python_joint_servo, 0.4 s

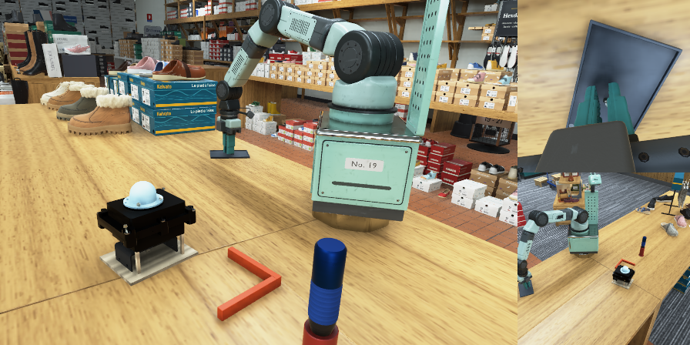R joints 47 69 10 74 -15 39 -79, 434 -416 24, -1 0 -100, 74 -68 0, 13. Camera 81 870 389, 17 -93 -32, -98 -19 4
arm.servo_j([0.826, 1.199, 0.171, 1.291, -0.259, 0.675, -1.387])
arm.gripper.move(0.013)

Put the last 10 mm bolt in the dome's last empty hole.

arm.servo_j([0.835, 1.119, 0.182, 1.331, -0.252, 0.716, -1.390])
arm.gripper.move(0.018)
